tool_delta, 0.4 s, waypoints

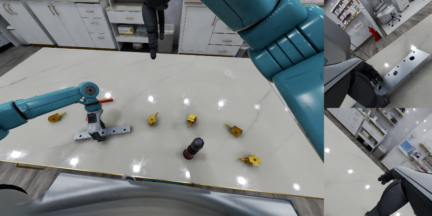R -18 155 338, 0 100 0, 10 0 100, 96, tips 15 -12 123, 21 106 124, 4 106 125. L -301 518 209, 0 100 0, -16 0 99, 40, tips 15 -19 125, 22 -73 126, 4 -74 125. Base. Camera 538, 0 82 57, 100 0 0

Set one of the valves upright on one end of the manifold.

R500500500 L500500500500500500517t500509500i499491500m500492500
